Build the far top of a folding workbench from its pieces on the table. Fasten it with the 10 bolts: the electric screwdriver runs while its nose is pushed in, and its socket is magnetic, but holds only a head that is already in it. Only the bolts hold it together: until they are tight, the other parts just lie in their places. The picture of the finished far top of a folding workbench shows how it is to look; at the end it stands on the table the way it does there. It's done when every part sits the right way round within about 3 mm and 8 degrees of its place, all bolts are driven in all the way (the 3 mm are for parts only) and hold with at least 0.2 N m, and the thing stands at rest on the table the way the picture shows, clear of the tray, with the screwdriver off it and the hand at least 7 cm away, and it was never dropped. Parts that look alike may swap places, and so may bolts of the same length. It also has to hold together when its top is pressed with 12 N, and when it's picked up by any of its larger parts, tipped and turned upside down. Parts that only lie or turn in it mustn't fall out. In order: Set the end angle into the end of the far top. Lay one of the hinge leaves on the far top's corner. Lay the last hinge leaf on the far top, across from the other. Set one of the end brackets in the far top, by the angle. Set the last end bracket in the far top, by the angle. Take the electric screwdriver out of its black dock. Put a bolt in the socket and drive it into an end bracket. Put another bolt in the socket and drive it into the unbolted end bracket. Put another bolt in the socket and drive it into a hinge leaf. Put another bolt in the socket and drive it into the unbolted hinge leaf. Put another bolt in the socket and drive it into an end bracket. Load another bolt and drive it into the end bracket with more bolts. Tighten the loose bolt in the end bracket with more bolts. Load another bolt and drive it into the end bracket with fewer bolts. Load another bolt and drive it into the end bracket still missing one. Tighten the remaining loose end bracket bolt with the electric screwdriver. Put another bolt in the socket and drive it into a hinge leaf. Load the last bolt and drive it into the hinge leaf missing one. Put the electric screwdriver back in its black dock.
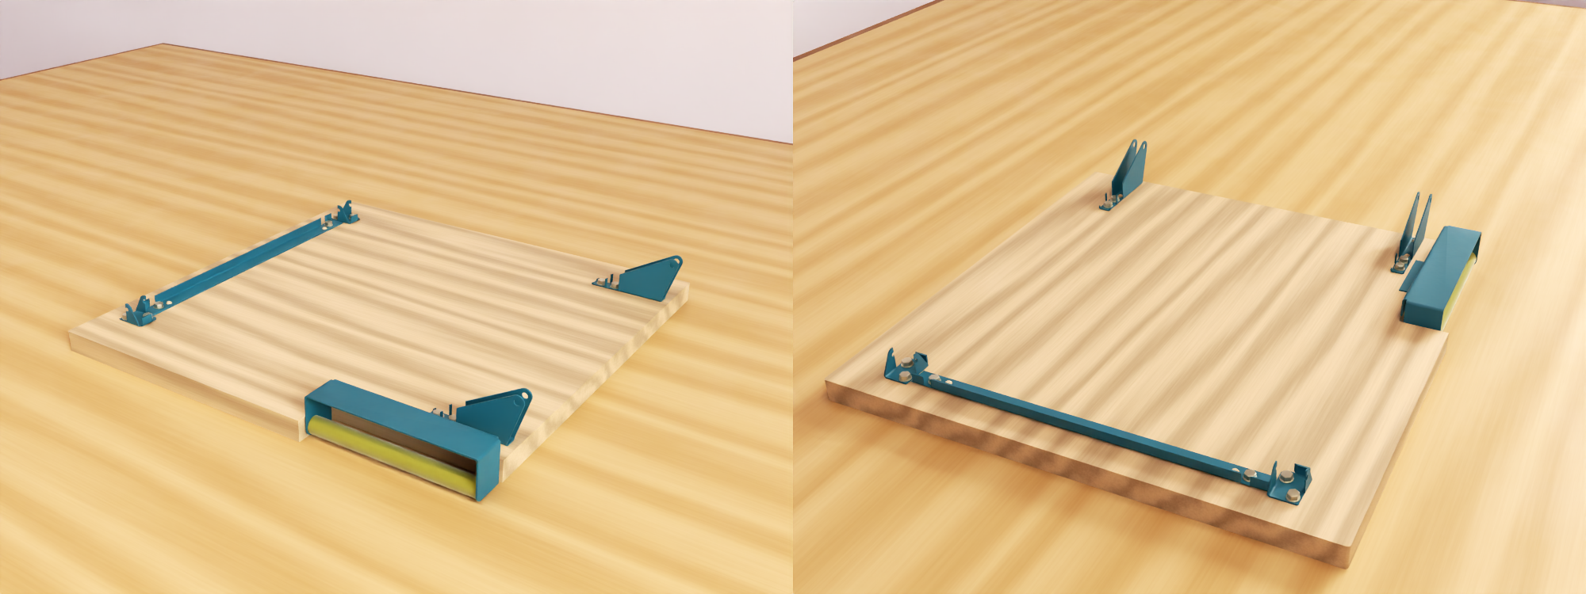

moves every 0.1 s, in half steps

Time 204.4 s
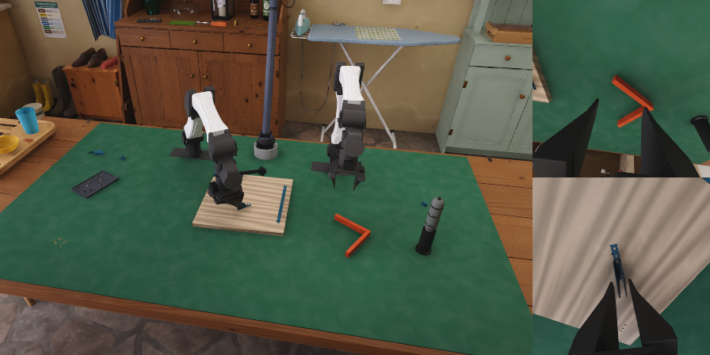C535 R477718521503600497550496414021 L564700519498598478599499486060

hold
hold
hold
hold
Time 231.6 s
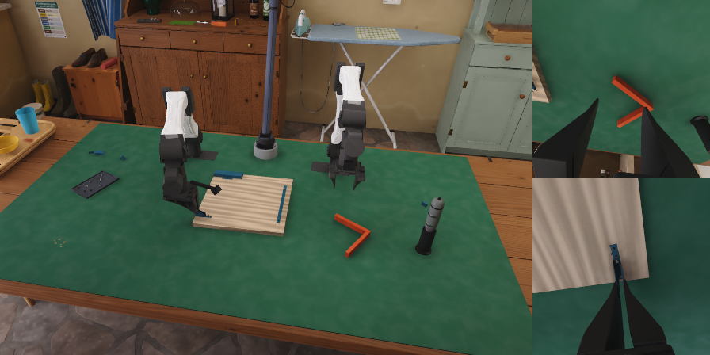C535 R442718512503600502484503401008 L564700519498598478599499486060

R503514516495498505500
R500514508497500505500
R497514507499500504500
R496514509
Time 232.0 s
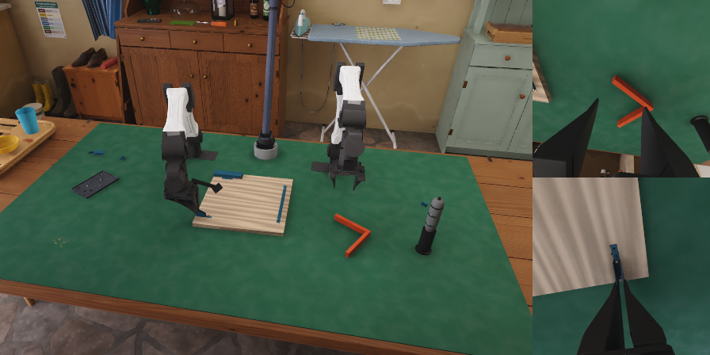C535 R442718512501600496484497401008 L564700519498598478599499486060

hold
hold
hold
hold
hold
hold
hold
hold
hold
hold
hold
hold
hold
hold
hold
hold
hold
hold
R495514507
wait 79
R499508504502500502500
R500500500500500500509
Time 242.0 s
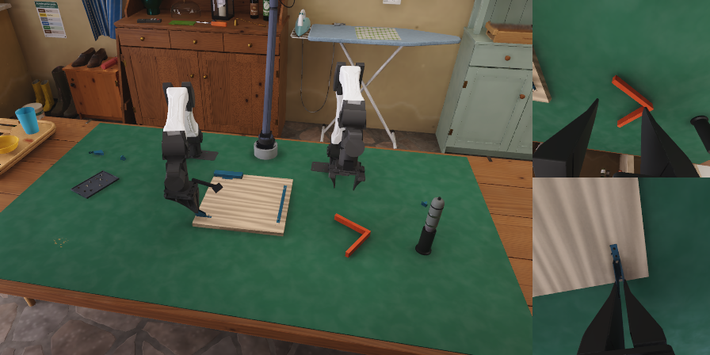C535 R442718512502600496484496401009 L564700519498598478599499486060

R500500498
R502500500
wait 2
R499492496498500500500
R499482496
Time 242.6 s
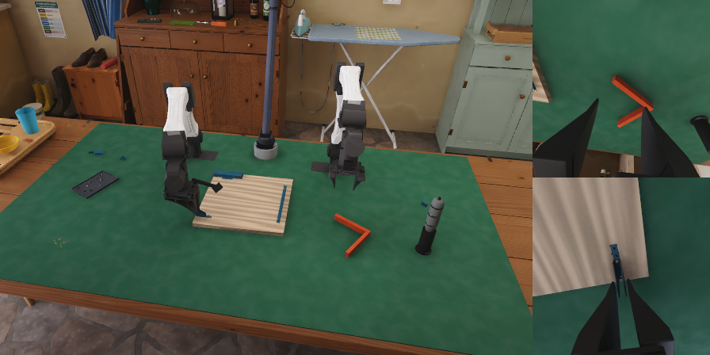C535 R441718512502600496484496401017 L564700519498598478599499486060

R503472497
R502458500
R493444497
R487434497498500500505
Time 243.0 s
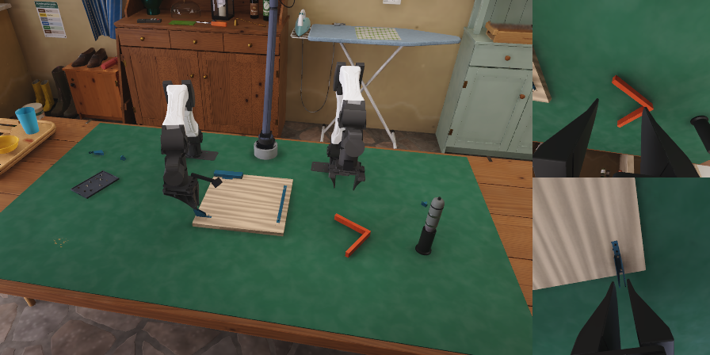C535 R441711512502600496484496401017 L564700519498598478599499486060

R470442494
R443460492
R412478491500498502500
R392490491
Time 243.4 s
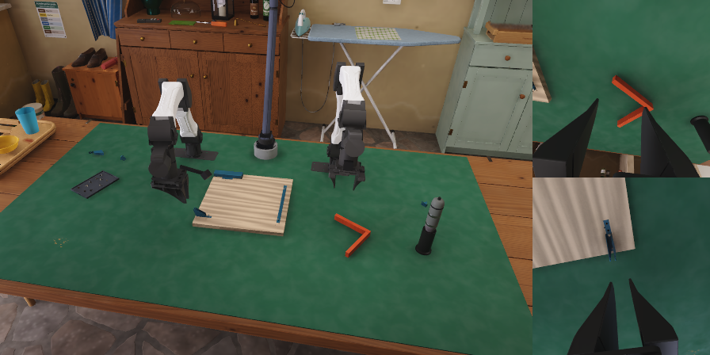C535 R431705510501600495485496401022 L564700519498598478599499486060

R380500496500496502500
R378506502501498504505
R377506511
R378504512502498502500
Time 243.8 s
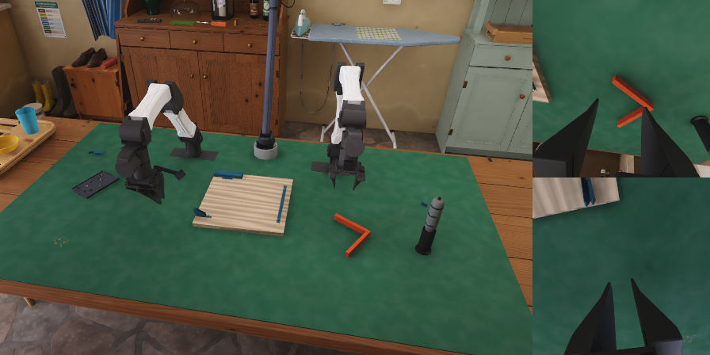C535 R410706510499600495486495401027 L564700519498598478599499486060

R377504519502496502503
R376504525500496502505
R381504534500496502500
R384504540502498502503
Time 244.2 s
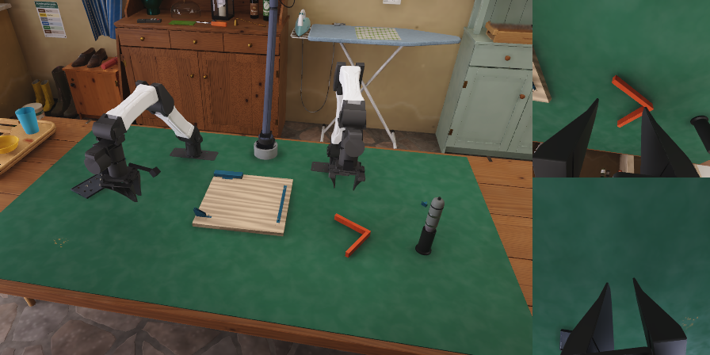C535 R389706515498600495488495401035 L564700519498598478599499486060

R387506543502498502500
R388506549502498502503
R390506557502496500500
R392504560
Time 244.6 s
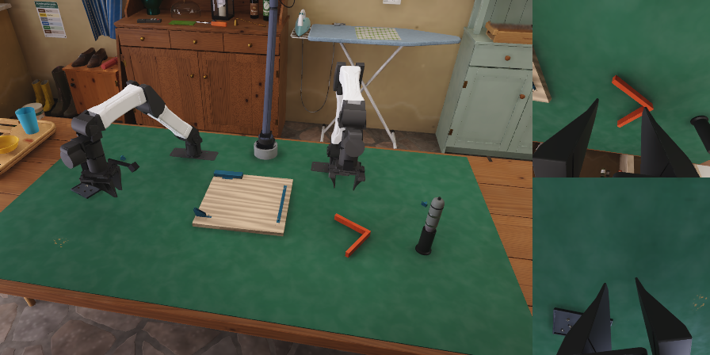C535 R370707523497600496490496401038 L564700519498598478599499486060

R396506566502496502500
R397506572502498502505
R402506577502498502500
R405506580502498500503
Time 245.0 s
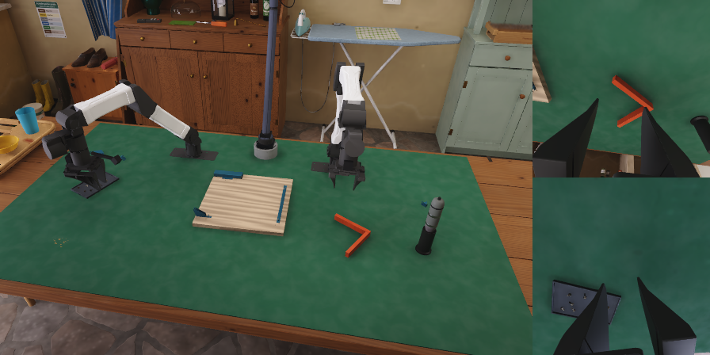C535 R352707535496600497492497400046 L564700519498598478599499486060

R410506585502496500500
R411508589
R416508594502498502500
R421508597502498502505
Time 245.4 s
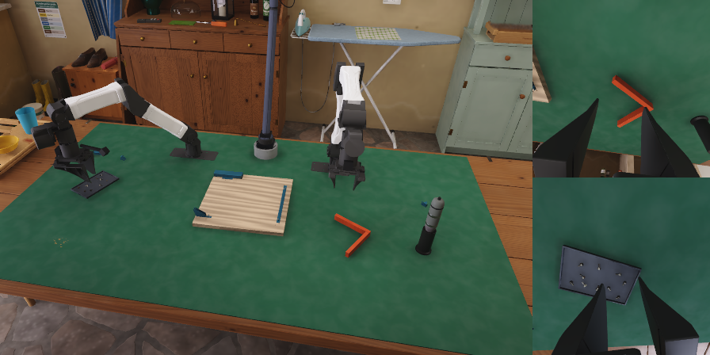C535 R337708550495600498493498400051 L564700519498598478599499486060

R428506602
R431506603502496500503
R435506606
R440508609502496500500
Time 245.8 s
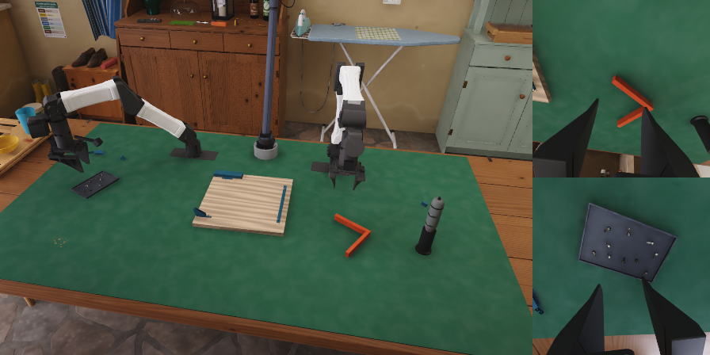C535 R325709568495600499495499400054 L564700519498598478599499486060

R447508614
R452508615502498500505
R456506616502498500500
R460508617502498500503
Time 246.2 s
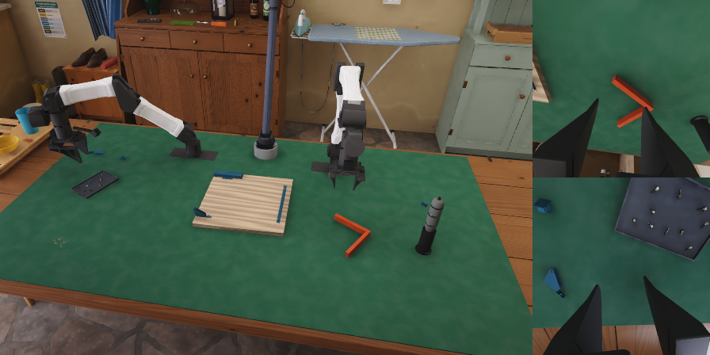C535 R317710588495600500497500400062 L564700519498598478599499486060

R465508620502498500500
R471508621502498500500
R477508618502496500500
R484508614502496500503
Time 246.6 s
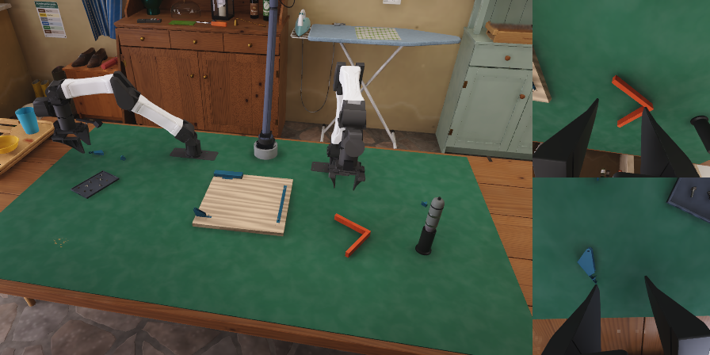C535 R312711608495600501498501400065 L564700519498598478599499486060

R490506594
R495504571
R497504544
hold
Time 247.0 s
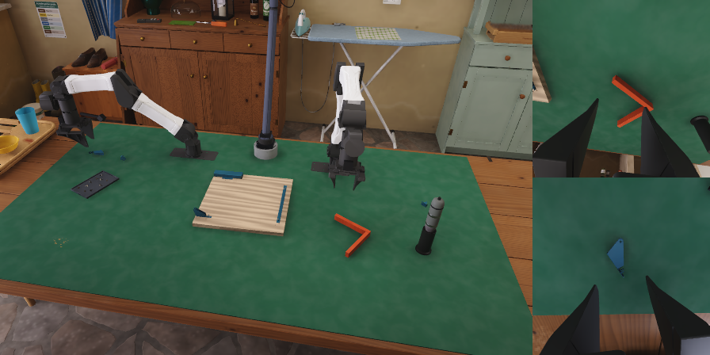C535 R311711619495600501499501400065 L564700519498598478599499486060

hold
hold
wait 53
R500502502500502500503
R502502502500512500500
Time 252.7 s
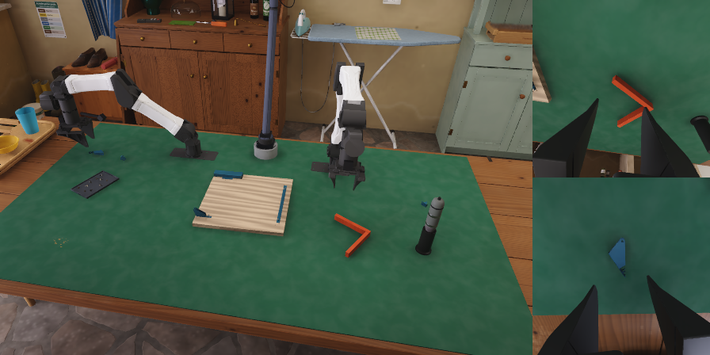C535 R311711620495600502498501400068 L564700519498598478599499486060

R504502499498526500489
R510502500497548503500
R513502501497566503493
R515502503497580503500
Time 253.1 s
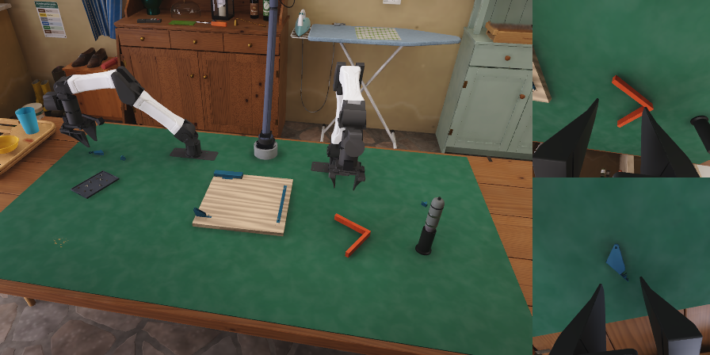C535 R313713620495600501469500405050 L564700519498598478599499486060

R513506501495584503494
R515508501495584503500
R513510503495580503497
R511508504496564501500
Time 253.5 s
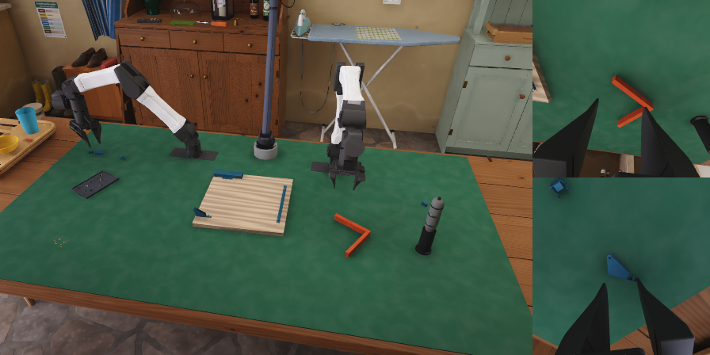C535 R315715620494600501428497431041 L564700519498598478599499486060

R507506505498546500500
R502502502498526500500
hold
hold
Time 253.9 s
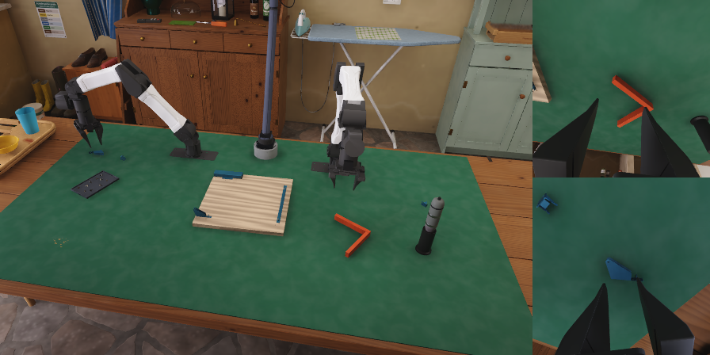C535 R316716620495600501418497442041 L564700519498598478599499486060

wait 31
R500498502
R500506502
R500518502500502500500
R501530504 L500500498500502500500
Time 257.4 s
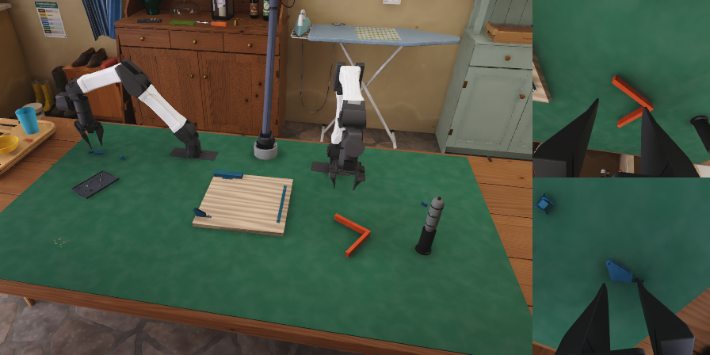C535 R316717620495600501418497442041 L564700519498598478599499486060

R501538506502504500500
R501540504
R501534504
R501526504
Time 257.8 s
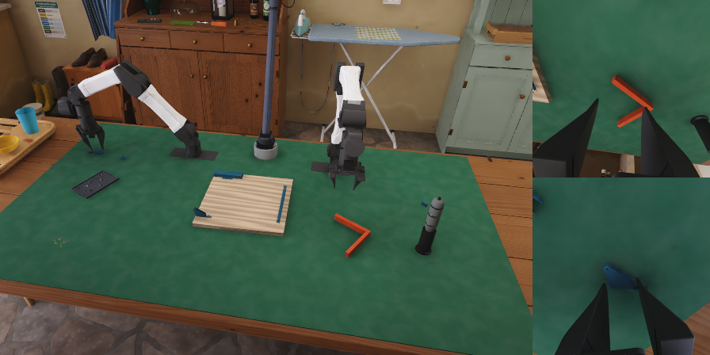C535 R316723621495600502418497443041 L564700519498598478599499486060

R502518502
R502512502
R503510503500500498484
hold
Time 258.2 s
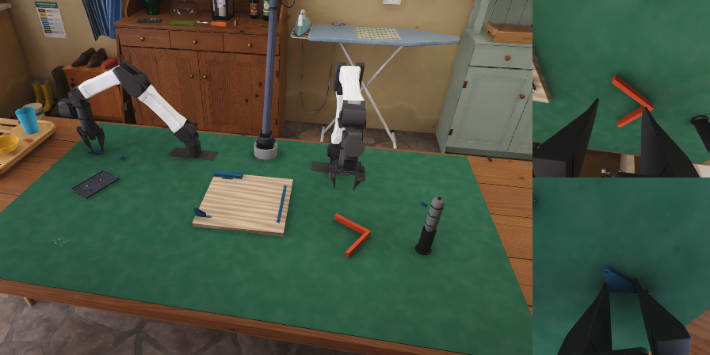C535 R316724621495600502418497443033 L564700519498598478599499486060

hold
hold
R500506502 L498500498500502500503
R500492502500502500490 L487498497496512501500
R498474502500502502500 L474494493490526502494
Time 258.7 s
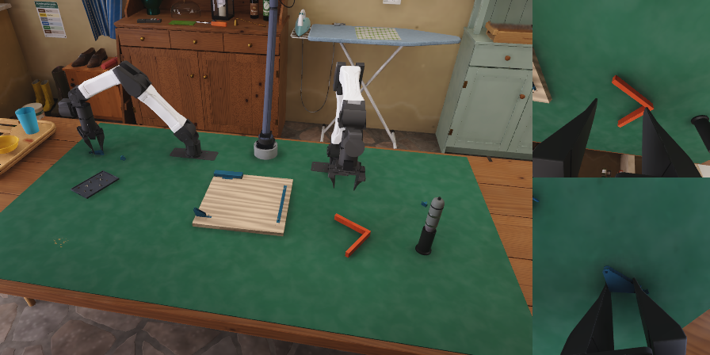C535 R316724621495600502418497443032 L563700519498598478599499484063

R498452498500500502500 L455488489482548502500
R497432495500498502500 L438482487474566502496
R498424480499496504500 L425478486469578501500
R501430459497492505500 L417478485467584499496
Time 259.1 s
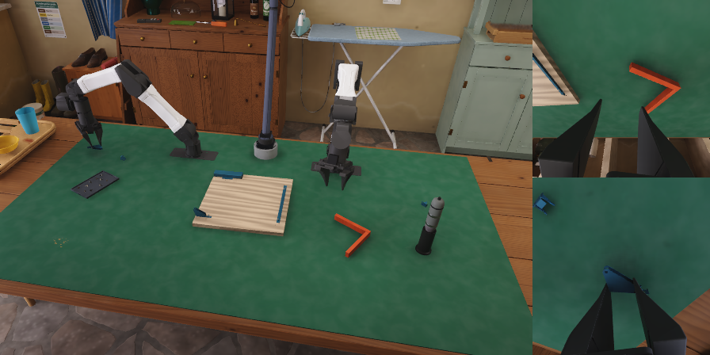C535 R316716619495600501418497443032 L554697517487594468587495451051

R509448428495486503500 L412478489467586499500
R515464400492482502500 L405478494465588498497
R520472385490478502500 L402476499463588498500
R523474380491478504500 L400476503463586498496
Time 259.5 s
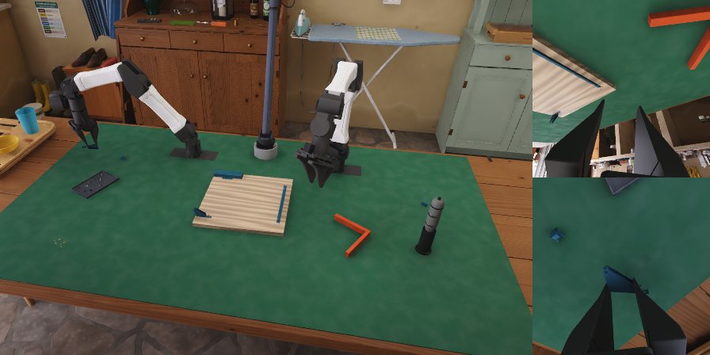C535 R318709605494600497424494435032 L538694515469586461552481417044

R533474380490478502500 L397476508463584498500
R539474381490476500500 L395476515461584498496
R548476381490476500500 L391476524459584499500
R554478384489476498500 L390476530457584499497
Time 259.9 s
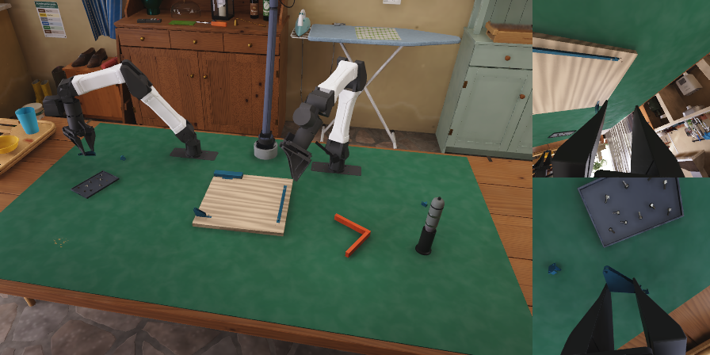C535 R324705584494599490434489426032 L520690517450578462506460409036

R563480388489476498500 L390476539457584499500
R567480393489476498500 L391476546455582502496
R575480395489476498500 L396474556456580504500
R578478399489476498500 L400474565456576504496
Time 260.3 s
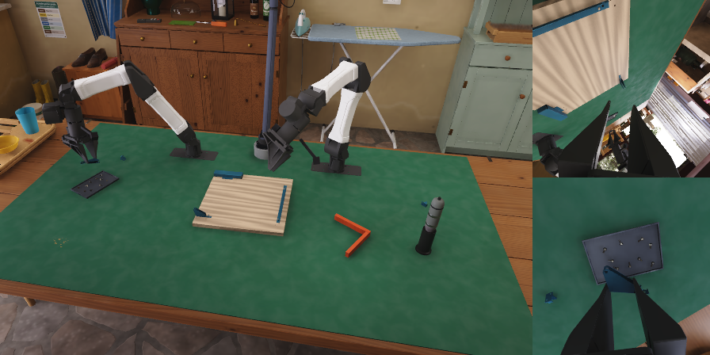C535 R335703566497599484445485418032 L502686524433569472466438429029

R583478402489474496500 L405474572456574506500
R586478407491474496500 L408476577457572507497
R592480414491474496500 L416478582457570509500
R599480421490476494500 L424478584457564509500
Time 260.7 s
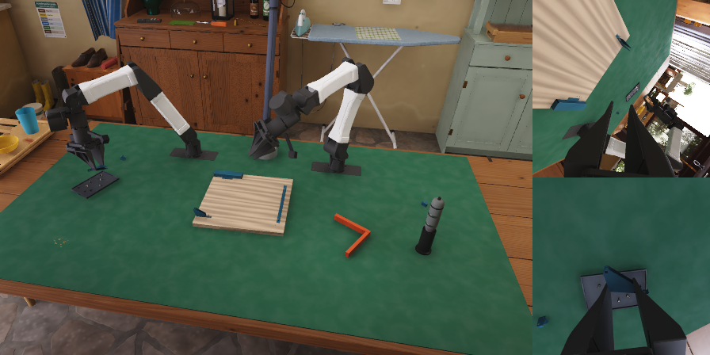C535 R349700549502598478458481411032 L486681537422561487446423467022

R605480428490476494500 L442482572465552510500
R607478429490474494500 L459488554475538508500
R609478435492474493500 L476494532487522505500
R610480441492474493500 L489496517494510501503
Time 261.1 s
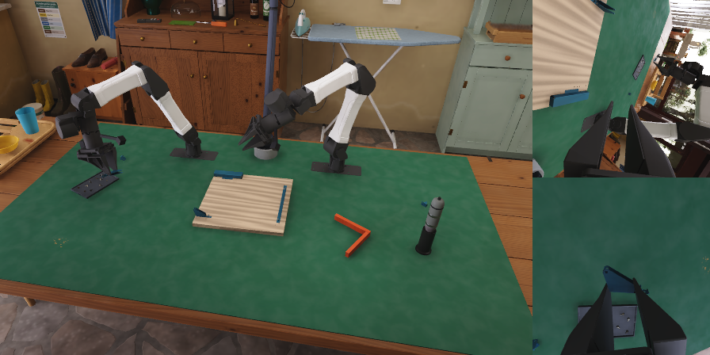C535 R367697537509596474471478407032 L478679547417556498444417495022

R616480448492474492500
R621478455492474492500 L499500504498502500500
R623478463492474492500
R624478469494474491500 L498500502498502500503
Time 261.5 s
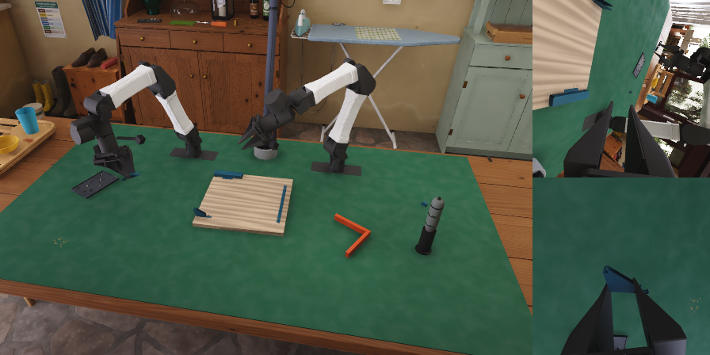C535 R387694529518594472485475404032 L477679547417556499444417496022

R626480478494472491500 L498500502500500500503
R626480485494472491500 L498500502500500500496
R626482495496472491500
R625482499495472489500
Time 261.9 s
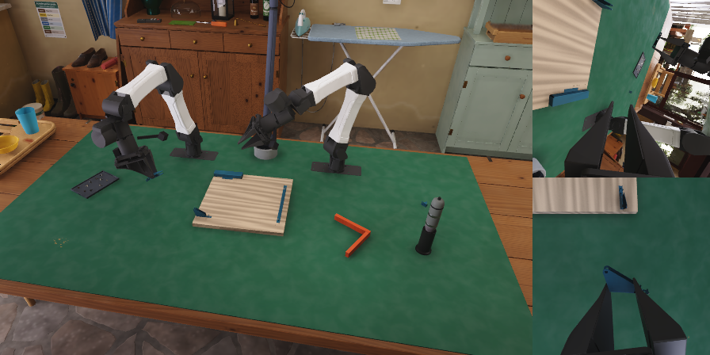C535 R409691526528592474499473404032 L477679548417556499444417496021

R626482505495472489500
R625482511495472489500
R626480522497472488500
R623480530497472488500 L500500500
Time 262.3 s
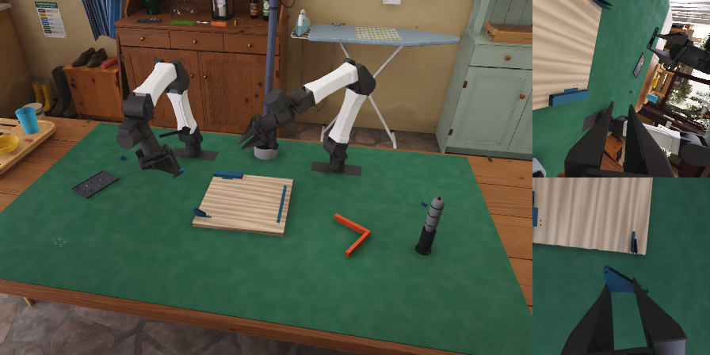C535 R430688527538590478514471405032 L477679548417556499444417496021

R621480537499472488500
R620480543499470488500
R615480550499470488500
R611480558501470487500
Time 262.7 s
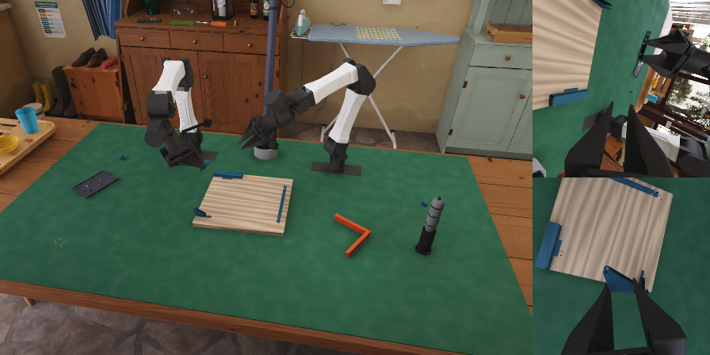C535 R450685534547587485528469409032 L477679548417556499444417496021

R605480567501470487500
R597480567502472489500
R578484559502478491500
R555488543503484493500
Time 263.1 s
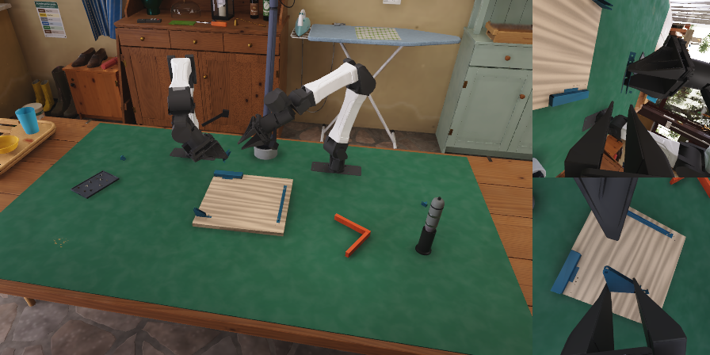C535 R467682544554584494540468414032 L477679547417556499444417496021

R533492528501490496500
hold
hold
hold
